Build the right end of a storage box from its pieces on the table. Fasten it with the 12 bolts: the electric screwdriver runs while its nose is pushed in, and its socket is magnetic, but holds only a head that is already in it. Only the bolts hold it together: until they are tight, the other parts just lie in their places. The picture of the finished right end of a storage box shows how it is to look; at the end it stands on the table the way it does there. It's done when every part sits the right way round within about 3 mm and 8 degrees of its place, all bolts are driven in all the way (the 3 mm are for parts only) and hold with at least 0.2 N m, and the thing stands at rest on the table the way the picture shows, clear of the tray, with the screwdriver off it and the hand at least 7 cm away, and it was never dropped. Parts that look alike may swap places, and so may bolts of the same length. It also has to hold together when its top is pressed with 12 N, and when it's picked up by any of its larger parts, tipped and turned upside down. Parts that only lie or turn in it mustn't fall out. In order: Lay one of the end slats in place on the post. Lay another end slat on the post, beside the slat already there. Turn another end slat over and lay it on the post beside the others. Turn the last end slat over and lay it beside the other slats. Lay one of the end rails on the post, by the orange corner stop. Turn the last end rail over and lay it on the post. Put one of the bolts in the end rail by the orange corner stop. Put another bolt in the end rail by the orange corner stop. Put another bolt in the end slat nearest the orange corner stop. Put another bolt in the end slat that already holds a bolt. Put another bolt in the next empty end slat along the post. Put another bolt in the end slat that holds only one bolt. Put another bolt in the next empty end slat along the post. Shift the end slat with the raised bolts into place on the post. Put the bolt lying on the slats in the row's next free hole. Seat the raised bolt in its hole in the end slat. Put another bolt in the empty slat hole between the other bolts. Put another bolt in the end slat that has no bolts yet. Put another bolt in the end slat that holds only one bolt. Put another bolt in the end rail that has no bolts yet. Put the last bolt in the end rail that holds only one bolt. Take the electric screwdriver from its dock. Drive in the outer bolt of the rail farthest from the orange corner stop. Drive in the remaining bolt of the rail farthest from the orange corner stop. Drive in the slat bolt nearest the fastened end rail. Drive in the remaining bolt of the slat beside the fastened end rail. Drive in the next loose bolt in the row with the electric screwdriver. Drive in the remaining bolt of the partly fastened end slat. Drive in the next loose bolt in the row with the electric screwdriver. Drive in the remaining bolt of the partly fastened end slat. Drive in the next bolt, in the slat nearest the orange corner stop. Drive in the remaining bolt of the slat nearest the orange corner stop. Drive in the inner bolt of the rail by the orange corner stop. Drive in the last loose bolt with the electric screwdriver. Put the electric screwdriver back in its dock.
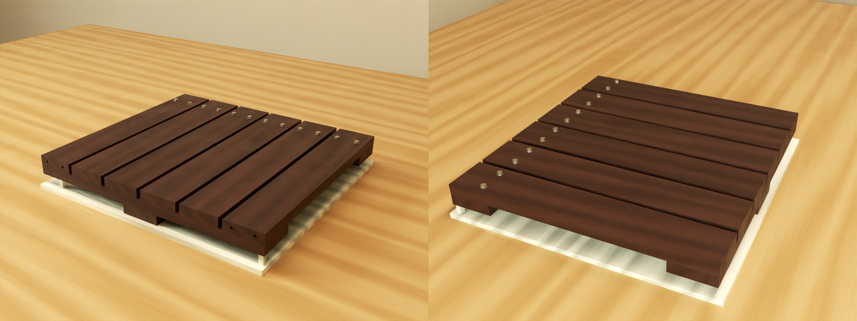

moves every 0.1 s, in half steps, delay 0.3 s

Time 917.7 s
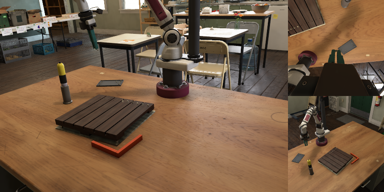C523 R436564569510599509441498581006

R541502394488532521500
R541500402488532521500
R544500410489530519500
R544502417492530518500
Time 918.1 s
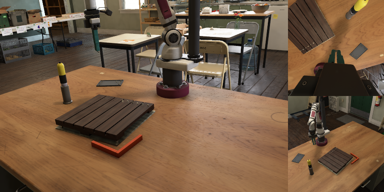C523 R443563547496600500461498592006

R541508427494528519500
R535516437495526518500
R530524450496524516500
R526532462496524516500
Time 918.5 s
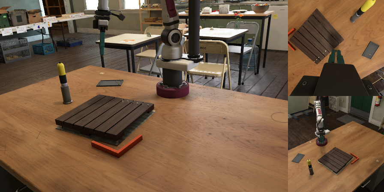C523 R452564529481598498482498598006

R523538471497522517500
R520546481498522515500
R516552488500522516500
R515556494500520516500
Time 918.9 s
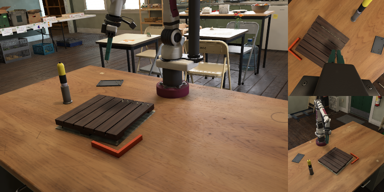C523 R457569520469595501500499600006

R513556498501518514500
R510558503500518512500
R506560506502520513500
R505562507501520514500
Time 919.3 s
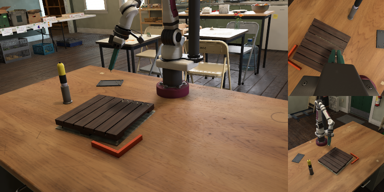C523 R461580518458591507515499599006

R507562508503520515500
R508566511504520514500
R508568511504522514500
R508572511504522514500
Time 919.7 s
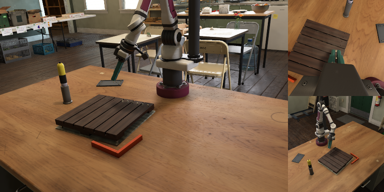C523 R462592519451586515528499596006

R507566508504518514500
R506550506502512508500
R503530504
R501514503
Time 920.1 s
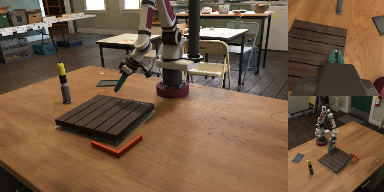C523 R463607521446580527543499590006

R500504500
hold
hold
hold
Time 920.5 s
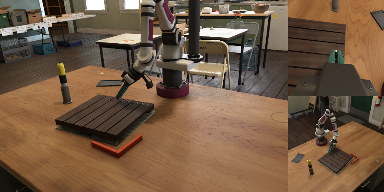C523 R464612522445578529546500589006

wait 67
R500502500
R500504500
R500506500
hold
R498500499
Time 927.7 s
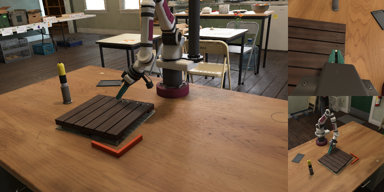C523 R464613522445578529546500589006

R498500499
R499500502
R501502503
hold
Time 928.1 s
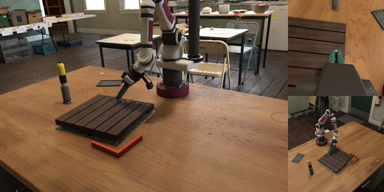C523 R464613522445578529546499589006

R502502501
R503502499
hold
R500502500
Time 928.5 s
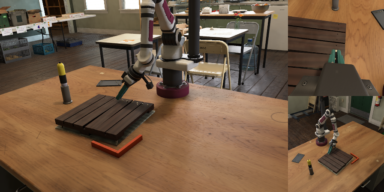C523 R464613522445578529546500589006

hold
hold
hold
hold
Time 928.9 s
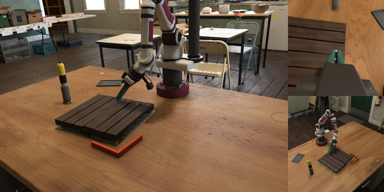C523 R464614522445578529546500589006

hold
hold
hold
R501502498
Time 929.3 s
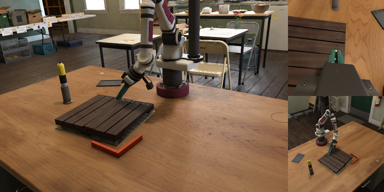C523 R464614522445578529546500589006

R501504498500500500515
R501504498500500500506
hold
hold
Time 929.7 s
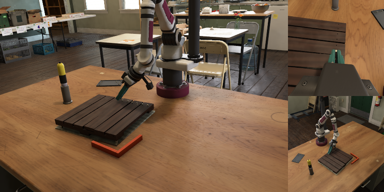C523 R464614522445578529546500589006

hold
hold
hold
hold
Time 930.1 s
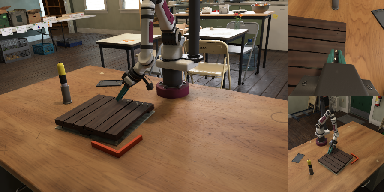C523 R464614522445578529546500589012

hold
hold
hold
hold
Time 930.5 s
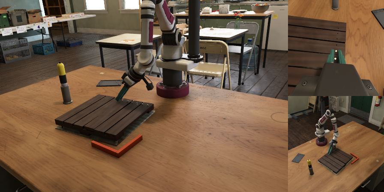C523 R464614522445578529546500589012

hold
hold
hold
hold
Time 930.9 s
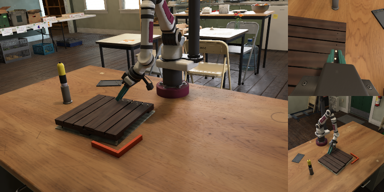C523 R464614522445578529546500589012

hold
hold
hold
hold
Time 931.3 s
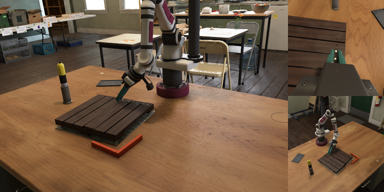C523 R464614522445578529546500589012

hold
hold
hold
hold
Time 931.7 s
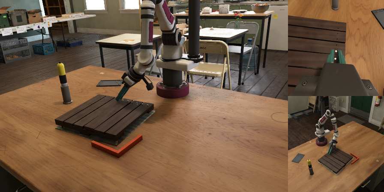C523 R464614522445578529546500589012

hold
hold
hold
hold
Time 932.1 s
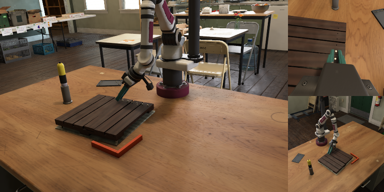C523 R464614522445578529546500589012

hold
hold
hold
hold
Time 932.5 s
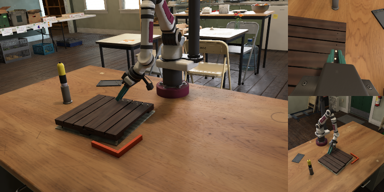C523 R464614522445578529546500589012

hold
hold
hold
hold
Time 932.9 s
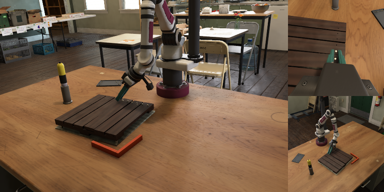C523 R464614522445578529546500589012

hold
hold
hold
hold
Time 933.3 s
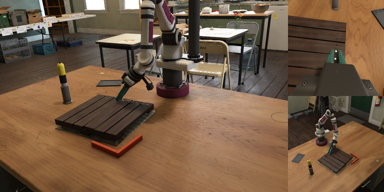C523 R464614522445578529546500589012

hold
hold
hold
hold
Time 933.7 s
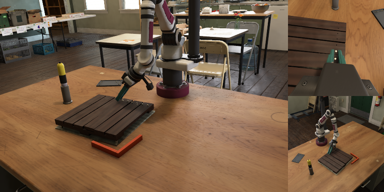C523 R464614522445578529546500589012

hold
hold
hold
hold
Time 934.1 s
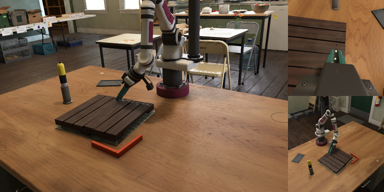C523 R464614522445578529546500589012

hold
hold
hold
hold
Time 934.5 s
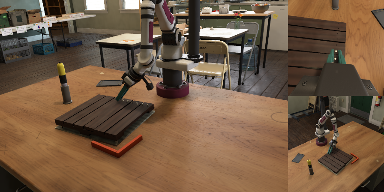C523 R464614522445578529546500589012

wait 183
R500500500500500500505
R500494500
R503486499
R512486495500502500500
R526492487500504500497
R536496481500504500500
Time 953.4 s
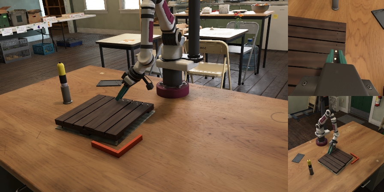C523 R464613522445578529546500589017

R540498481
R537504484
R530508487501504498500
R518512492
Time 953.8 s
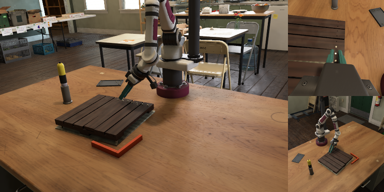C523 R470611518445578530548500588014

R509514496
R503514499498500499500
R500510500
R500506500
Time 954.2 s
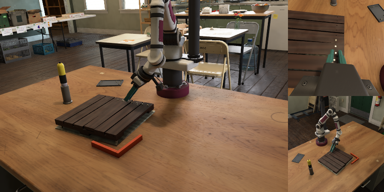C523 R475614517446578531549499587014

hold
hold
R500500500500500500486
hold
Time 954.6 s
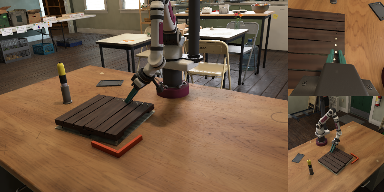C523 R475615516446578531549500587014

hold
hold
hold
hold
hold
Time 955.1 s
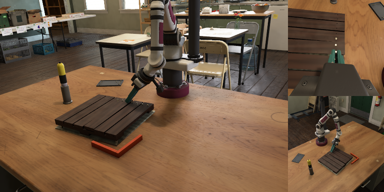C523 R475615516446578531549500587006

hold
hold
hold
hold
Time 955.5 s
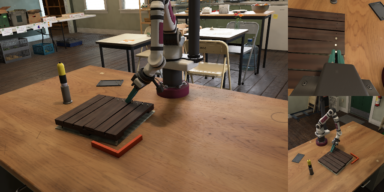C523 R475615516446578531549500587006

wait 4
R500498500
hold
R499496502
R497496501
